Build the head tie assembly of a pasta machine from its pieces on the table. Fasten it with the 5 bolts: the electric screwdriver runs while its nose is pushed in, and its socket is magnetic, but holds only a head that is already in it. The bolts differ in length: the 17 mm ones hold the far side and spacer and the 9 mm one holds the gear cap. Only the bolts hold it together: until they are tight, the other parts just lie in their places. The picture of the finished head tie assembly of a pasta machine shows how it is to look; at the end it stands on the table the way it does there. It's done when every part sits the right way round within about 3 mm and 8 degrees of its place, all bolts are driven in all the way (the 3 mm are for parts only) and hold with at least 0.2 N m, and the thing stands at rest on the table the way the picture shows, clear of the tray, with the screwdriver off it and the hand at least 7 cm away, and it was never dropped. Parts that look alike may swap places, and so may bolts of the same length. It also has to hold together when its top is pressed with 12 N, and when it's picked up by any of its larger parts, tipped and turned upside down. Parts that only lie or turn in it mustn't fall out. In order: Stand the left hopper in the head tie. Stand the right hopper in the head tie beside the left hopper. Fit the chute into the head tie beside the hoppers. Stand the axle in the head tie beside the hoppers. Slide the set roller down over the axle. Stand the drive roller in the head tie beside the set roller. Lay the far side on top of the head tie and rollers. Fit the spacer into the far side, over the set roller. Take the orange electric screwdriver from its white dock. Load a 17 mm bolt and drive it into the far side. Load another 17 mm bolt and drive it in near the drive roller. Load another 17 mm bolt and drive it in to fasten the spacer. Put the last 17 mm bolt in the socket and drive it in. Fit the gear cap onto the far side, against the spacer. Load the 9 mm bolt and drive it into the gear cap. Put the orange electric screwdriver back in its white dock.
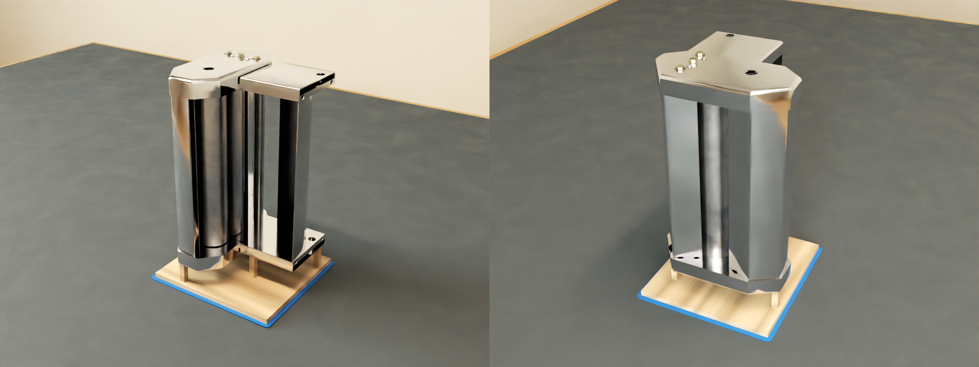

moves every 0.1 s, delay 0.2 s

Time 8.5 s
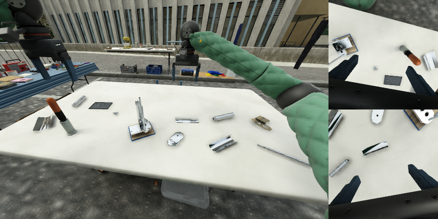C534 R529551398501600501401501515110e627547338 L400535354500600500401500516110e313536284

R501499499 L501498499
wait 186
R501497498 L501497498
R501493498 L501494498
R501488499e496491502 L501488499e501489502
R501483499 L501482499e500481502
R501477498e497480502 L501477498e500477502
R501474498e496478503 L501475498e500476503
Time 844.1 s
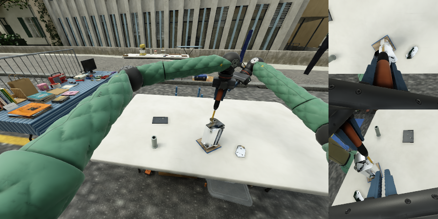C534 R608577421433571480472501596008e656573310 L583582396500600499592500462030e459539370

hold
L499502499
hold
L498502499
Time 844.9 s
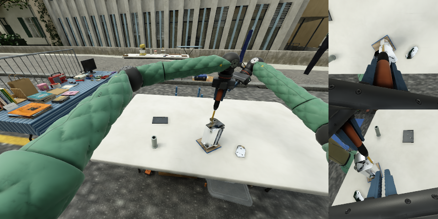C534 R608577421433571480472501596008e656573310 L583582396500600499592500462030e459539370

L499503499
hold
L498502499
hold
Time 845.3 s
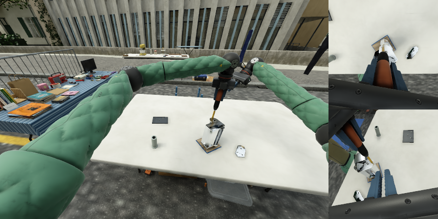C534 R608577421433571480472501596008e656573310 L583583396500600499592500462030e459539370

hold
hold
hold
L499502499
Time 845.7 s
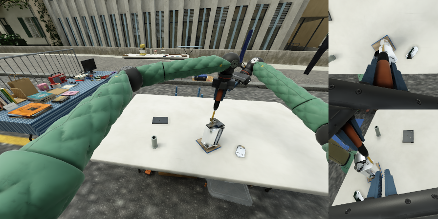C534 R608577421433571480472501596008e656573310 L583583396500600499592500462030e459539370

hold
L498502499
L498502499
hold
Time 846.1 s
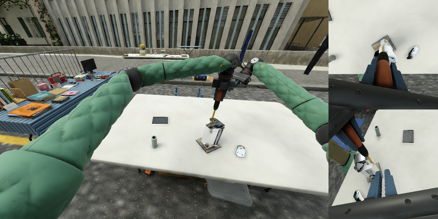C534 R608577421433571480472501596008e656573310 L583583396500600499592500461030e459539370

hold
hold
Le508501499
hold
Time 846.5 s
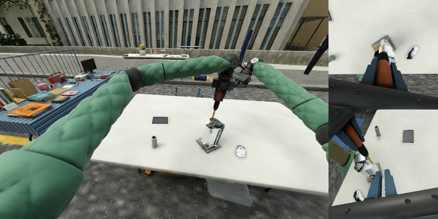C534 R608577421433571480472501596008e656573310 L583583396500600499592500462030e459539370

L498502499501500501500
hold
L498502499
hold
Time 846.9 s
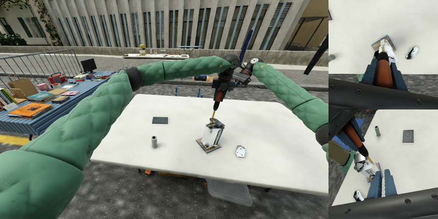C534 R608578421433571480472501596008e656573310 L583583396500600499593500462030e459539370

hold
hold
L498503499
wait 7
L498502499
L498500499
L498498499
L498496499
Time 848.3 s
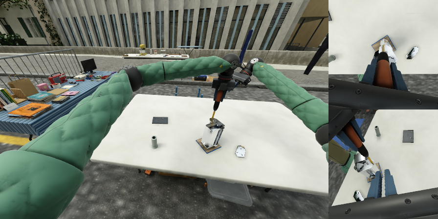C534 R608578421433571480472501596008e656573310 L583584396500600500592500462030e459539370

L498495499
L498496499
hold
hold
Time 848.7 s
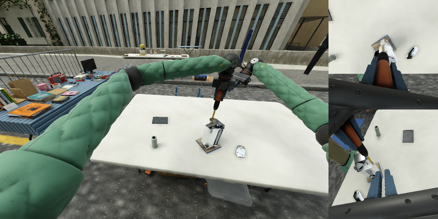C534 R608578421433571480472501596008e656573310 L583583396500600499592500462030e458538370

hold
hold
hold
hold
hold
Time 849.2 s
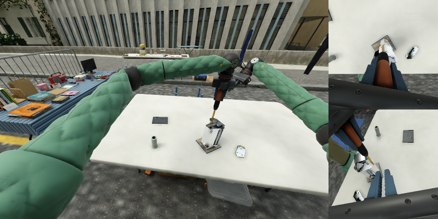C534 R608578420433571480472501596008e656573310 L583582396500600500592500462030e458538370

hold
hold
hold
hold
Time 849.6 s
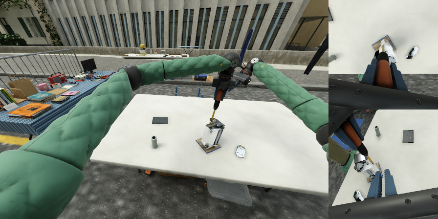C534 R608578421433571480472501596008e656573310 L583582396499600500592501462030e458538370

hold
hold
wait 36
L499491499
L499477500
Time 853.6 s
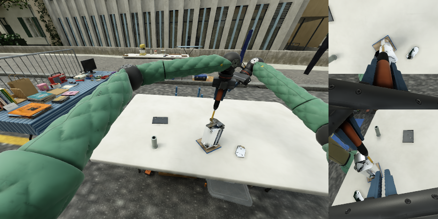C534 R608578421433571480472501596008e656573310 L583582396499600500592501462030e459537370

L495468502500502498500
L488468504501504496500
L477474507502508494500
L469479510504513491500
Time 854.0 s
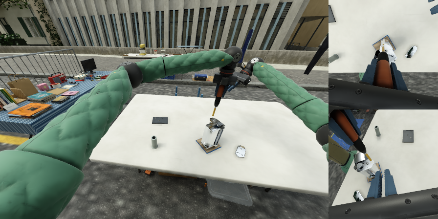C534 R608578420433571480472501596008e656573309 L582575396500600500592500460030e458534369

R497500500498502499500 L462483513505516489500
R495504500495505497500 L458485514506517488500
R492509501492510494500 L457484515508518488500
R487513502487516491500 L458484515509519488500
